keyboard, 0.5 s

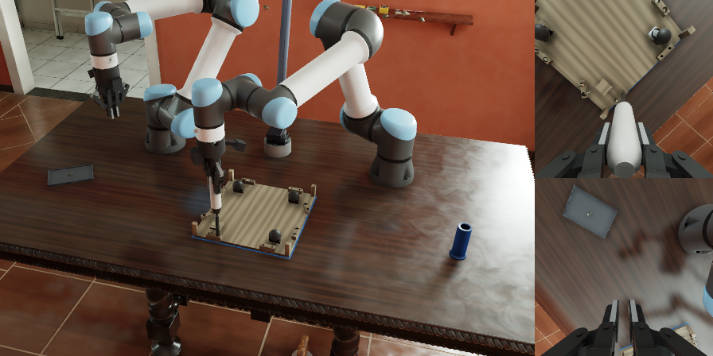R -477 799 1555, 0 100 0, 70 0 71, 11. L -141 868 1254, 2 100 -1, 45 -1 -89, 29. Camera 1075, 0 56 83, 100 -1 0

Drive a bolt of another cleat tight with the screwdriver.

L> f5 x10
